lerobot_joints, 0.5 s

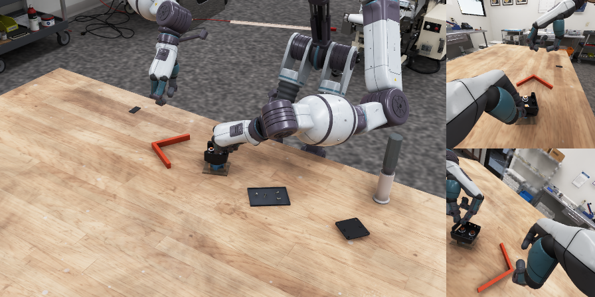R joints 102 59 -94 121 45 -62 64, 670 -185 935, 0 0 -100, 98 18 0, 16, tips 24 33 133, 25 84 135, 9 54 93. L joints 56 24 -28 88 77 -83 -14, 684 46 853, -42 -31 -85, -58 81 -1, 0, tips 21 -49 153, 25 -66 155, 9 -56 79. Torso joints 479. Base. Camera 1772 676 1699, -71 -42 -56, -52 85 3
{"right_j1.pos": 102.2, "right_j2.pos": 58.7, "right_j3.pos": -94.0, "right_j4.pos": 121.1, "right_j5.pos": 45.1, "right_j6.pos": -61.6, "right_j7.pos": 64.0, "right_grip.pos": 13, "right_thumb_x.pos": 23.9, "right_thumb_y.pos": 32.8, "right_thumb_z.pos": 132.9, "right_index_x.pos": 25.5, "right_index_y.pos": 83.9, "right_index_z.pos": 135.0, "right_middle_x.pos": 8.7, "right_middle_y.pos": 54.4, "right_middle_z.pos": 92.6, "left_j1.pos": 56.1, "left_j2.pos": 24.1, "left_j3.pos": -28.5, "left_j4.pos": 88.2, "left_j5.pos": 77.2, "left_j6.pos": -82.7, "left_j7.pos": -13.7, "left_grip.pos": 0, "left_thumb_x.pos": 21.5, "left_thumb_y.pos": -49.4, "left_thumb_z.pos": 152.5, "left_index_x.pos": 24.8, "left_index_y.pos": -66.2, "left_index_z.pos": 154.7, "left_middle_x.pos": 8.5, "left_middle_y.pos": -55.8, "left_middle_z.pos": 78.7, "t1.pos": 478.6, "forward.pos": 0.0, "left.pos": 0.0, "turn_left.pos": 0.0}

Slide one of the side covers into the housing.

{"right_j1.pos": 102.2, "right_j2.pos": 58.7, "right_j3.pos": -94.0, "right_j4.pos": 121.1, "right_j5.pos": 45.1, "right_j6.pos": -61.6, "right_j7.pos": 64.0, "right_grip.pos": 13, "right_thumb_x.pos": 24.0, "right_thumb_y.pos": 33.6, "right_thumb_z.pos": 132.9, "right_index_x.pos": 25.4, "right_index_y.pos": 84.2, "right_index_z.pos": 135.3, "right_middle_x.pos": 8.8, "right_middle_y.pos": 54.5, "right_middle_z.pos": 92.4, "left_j1.pos": 56.0, "left_j2.pos": 24.0, "left_j3.pos": -28.5, "left_j4.pos": 88.0, "left_j5.pos": 77.1, "left_j6.pos": -82.5, "left_j7.pos": -14.0, "left_grip.pos": 0, "left_thumb_x.pos": 23.5, "left_thumb_y.pos": -56.9, "left_thumb_z.pos": 150.0, "left_index_x.pos": 26.3, "left_index_y.pos": -58.7, "left_index_z.pos": 152.2, "left_middle_x.pos": 8.6, "left_middle_y.pos": -55.8, "left_middle_z.pos": 78.6, "t1.pos": 478.6, "forward.pos": -0.2, "left.pos": 0.0, "turn_left.pos": 0.0}
